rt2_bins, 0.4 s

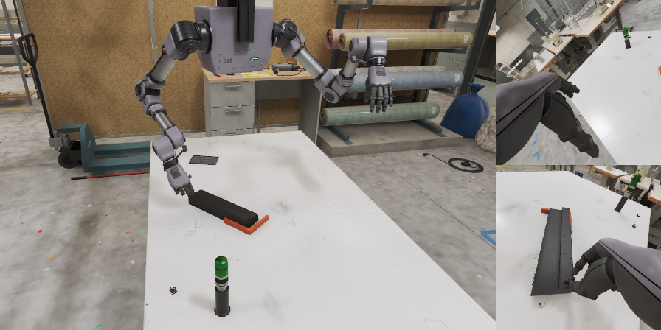R 184 -293 68, -15 32 -93, 99 2 -15, 3, tips 15 33 124, 22 60 126, 5 44 74, -11 40 66, -27 38 59. L 500 331 460, 0 0 -100, -87 50 0, 96, tips 15 12 123, 26 -105 124, 5 -106 125, -16 -106 122, -40 -102 103. Base. Camera 1400 -666 831, -79 42 -45, 46 89 2

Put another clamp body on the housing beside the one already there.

0 130 122 139 128 128 128 247 128 128 128 128 128 128 128 128 128 128 128 128 128 128 128 128 128 128 128 128 128 0 128 128 128 128 128 128 128 128 128 128 128 128 128 128 128 128 128 128
